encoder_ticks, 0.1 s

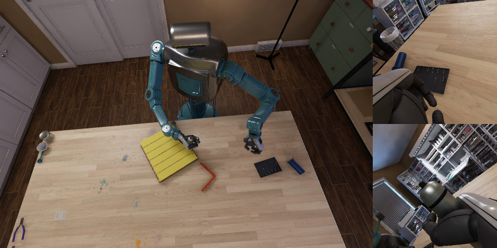R joints 66 -7 -65 54 135 -34 0, 502 249 202, -56 83 0, 83 56 -1, 0, tips 35 63 103, 20 37 69, 5 36 68. L joints -5 66 27 115 49 -100 102, 413 531 129, 23 -28 -93, -3 -96 29, 3, tips 18 -34 106, 18 -60 107, 7 -44 74. Torso joints 234. Base. Camera 850 386 1157, -38 -25 -89, -44 89 -6
2796,1971,1312,2658,3589,1658,2044,0,35,63,103,20,37,69,5,36,68,1996,2800,2353,3357,2610,911,3213,3,18,-34,106,18,-60,107,7,-44,74,234,0,0,2048

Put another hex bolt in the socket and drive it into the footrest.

2787,1966,1320,2645,3594,1649,2032,0,35,65,102,21,45,57,5,46,56,2124,2903,2121,3244,2592,917,3311,3,18,-35,106,18,-60,107,7,-44,74,235,0,0,2048
